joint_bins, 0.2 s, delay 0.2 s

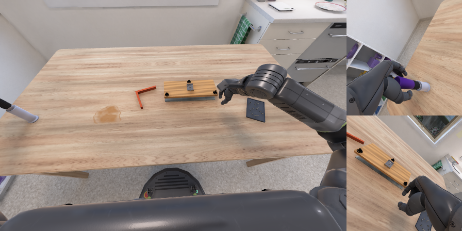R joints 54 62 -47 131 48 -86 56, 439 -247 143, 0 0 -100, 100 0 0, 10, tips 15 29 124, 15 64 125, 6 44 74, -10 40 66, -21 39 59. L joints 84 72 -62 52 53 -78 38, 471 733 196, -9 -4 -100, -48 -88 8, 45, tips 15 -17 124, 24 -76 126, 6 -77 126, -10 -40 66, -21 -40 59. Torso joints 239. Base. Head -3 53. Camera 109 -3 553, 53 -4 -85, -6 -100 1

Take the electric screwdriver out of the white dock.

128 128 128 128 128 128 128 26 128 128 128 128 128 128 128 128 128 128 128 128 128 128 128 126 128 128 127 128 130 129 118 128 128 128 128 128 128 128 128 128 128 128 128 128 128 128 128 128 128 128 128 128
